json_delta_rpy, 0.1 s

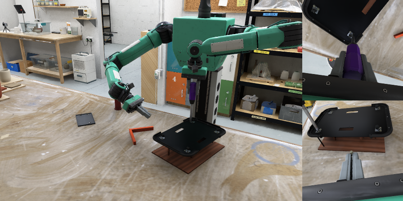R 610 -53 125, 0 89 -45, 100 0 0, 2. L 484 123 244, -4 -1 -100, 19 -98 0, 29. Base. Camera 1539 510 650, -80 -47 -38, -51 86 1

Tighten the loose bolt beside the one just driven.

{"right": {"grip": 0.03}, "left": {"position": {"x": -0.1, "y": -0.3, "z": -0.9}, "grip": 0.00}}
